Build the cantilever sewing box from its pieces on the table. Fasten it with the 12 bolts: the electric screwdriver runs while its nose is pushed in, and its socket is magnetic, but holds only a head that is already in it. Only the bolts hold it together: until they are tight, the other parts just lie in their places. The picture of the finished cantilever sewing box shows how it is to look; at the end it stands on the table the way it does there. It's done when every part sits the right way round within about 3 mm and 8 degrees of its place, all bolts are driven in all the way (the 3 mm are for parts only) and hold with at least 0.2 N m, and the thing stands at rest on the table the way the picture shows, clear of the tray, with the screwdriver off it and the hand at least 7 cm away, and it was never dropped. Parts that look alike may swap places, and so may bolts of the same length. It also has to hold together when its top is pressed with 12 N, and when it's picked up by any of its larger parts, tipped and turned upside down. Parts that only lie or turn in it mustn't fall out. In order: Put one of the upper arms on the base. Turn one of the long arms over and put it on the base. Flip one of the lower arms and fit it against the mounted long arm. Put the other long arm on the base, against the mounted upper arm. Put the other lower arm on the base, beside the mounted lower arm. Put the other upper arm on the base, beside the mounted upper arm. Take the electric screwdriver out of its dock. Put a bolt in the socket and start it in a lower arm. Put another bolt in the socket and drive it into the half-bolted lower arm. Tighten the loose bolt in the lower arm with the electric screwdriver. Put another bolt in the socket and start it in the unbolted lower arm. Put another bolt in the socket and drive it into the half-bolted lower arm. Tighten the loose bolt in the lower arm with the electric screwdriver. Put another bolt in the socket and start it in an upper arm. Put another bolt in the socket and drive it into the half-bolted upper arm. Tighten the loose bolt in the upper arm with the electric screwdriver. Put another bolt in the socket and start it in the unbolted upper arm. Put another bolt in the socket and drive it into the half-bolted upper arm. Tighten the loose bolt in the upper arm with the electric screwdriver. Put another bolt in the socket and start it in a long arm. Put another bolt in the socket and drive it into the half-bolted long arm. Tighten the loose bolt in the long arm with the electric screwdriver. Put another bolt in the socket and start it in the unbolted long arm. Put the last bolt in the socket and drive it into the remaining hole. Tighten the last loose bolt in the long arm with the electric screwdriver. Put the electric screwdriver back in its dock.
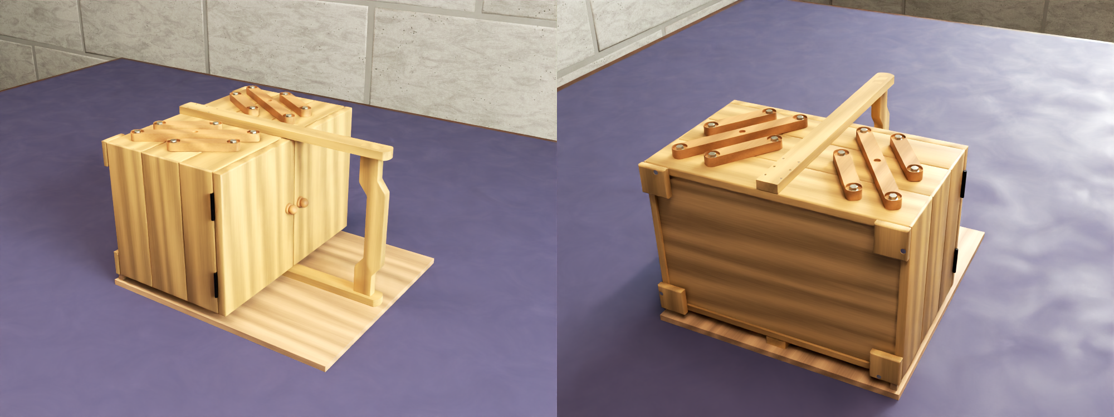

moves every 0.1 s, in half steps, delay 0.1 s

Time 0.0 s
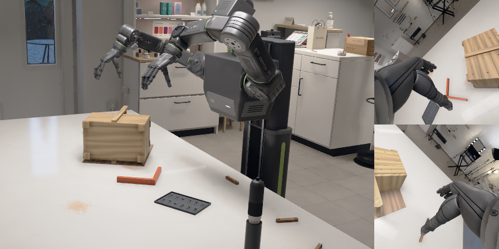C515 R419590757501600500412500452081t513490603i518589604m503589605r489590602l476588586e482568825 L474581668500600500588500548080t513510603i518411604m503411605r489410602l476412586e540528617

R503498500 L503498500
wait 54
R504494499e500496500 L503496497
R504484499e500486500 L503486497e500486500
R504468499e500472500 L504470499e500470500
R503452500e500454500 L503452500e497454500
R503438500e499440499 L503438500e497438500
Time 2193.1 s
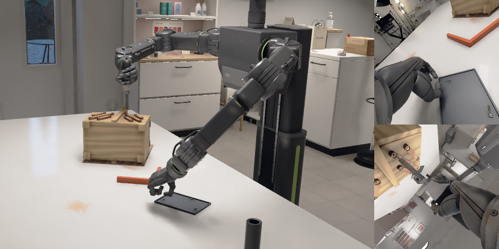C515 R439584696460520411591517463000t514539602i518547604m505528598r489539603l477540591e477554803 L485653593505597522597500477003t514472591i515449592m506463562r492466556l483468550e556558588

hold
hold
Rl500499500
hold
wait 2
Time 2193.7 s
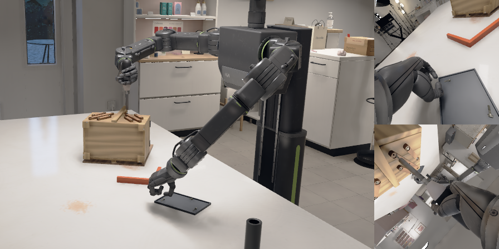C515 R439584696460520411591517463000t514539602i518547604m505528598r489539603l476540591e477554803 L485653593505597522597500477003t514472591i515449592m506463562r492466556l483468550e556558588

hold
hold
Rl502498499
hold
hold
Rl501499500
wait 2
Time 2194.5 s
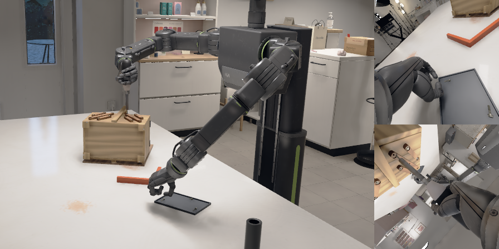C515 R439584696460520411591517463000t514539602i518547604m505528598r489539603l477540591e477554803 L485653593505597522597500477003t514472591i515449592m506463562r492466556l483468550e556558588

hold
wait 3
R501498501
R500500500
R499500501
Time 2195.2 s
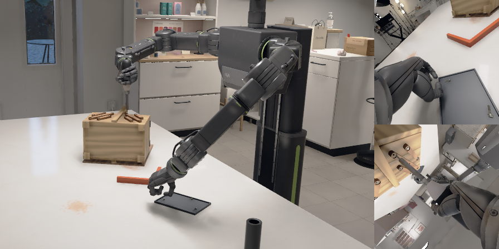C515 R439584696460520411591517463000t514539602i518547604m505528598r489539603l477540591e477554803 L485653593505597522597500477003t514472591i515449592m506463562r492466556l483468550e556558588

hold
hold
Rm500501500
hold
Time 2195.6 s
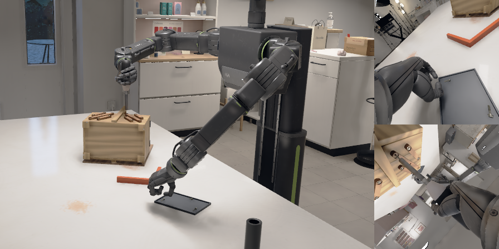C515 R438584696460520411591517463000t514539602i518547604m505529597r489539603l477540591e477554803 L485653593505597522597500477003t514472591i515449592m506463562r492466556l483468550e556558588

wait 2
Rm500499500
hold
R503498500
R503500500
hold
R503502500
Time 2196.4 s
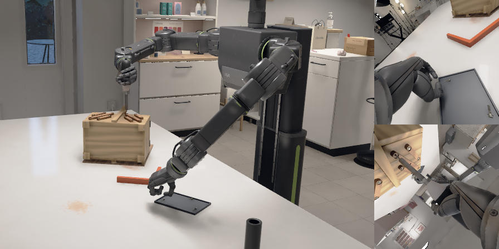C515 R438584696460520411591517463000t514539602i518547604m504528598r489539603l477540591e477554803 L485653593505597522597500477003t514472591i515449592m506463562r492466556l483468550e556558588

hold
R503502500l502498499
Rt498511496
R503500500
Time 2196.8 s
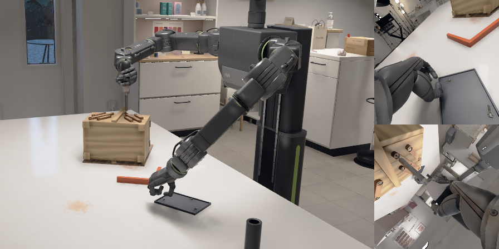C515 R438585696460520411591517463000t514538602i518547604m504528598r489539603l477539591e477554803 L485653593505597522597500477003t514472591i515449592m506463562r492466556l483468550e556558588

R503500500
R504500502
R504502502
R503498500
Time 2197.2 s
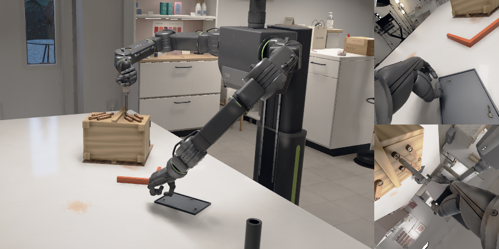C515 R439585696460520411591517463000t513538602i518547604m505528598r489539603l477539591e477554803 L485653593505597522597500477003t514472591i515449592m506463562r492466556l483468550e556558588

hold
hold
Rl501499500
hold
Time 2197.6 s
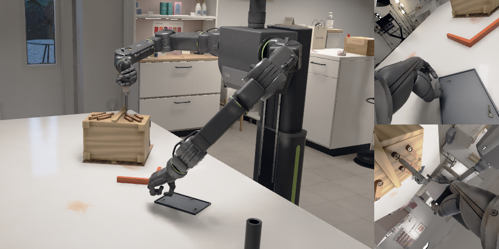C515 R438585696460521411591517463000t513538602i518547604m505528598r489539603l477540591e477554803 L485653593505597522597500477003t514472591i515449592m506463562r492466556l483468550e556559588

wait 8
Rl502498499
hold
hold
R503494500
R501492501
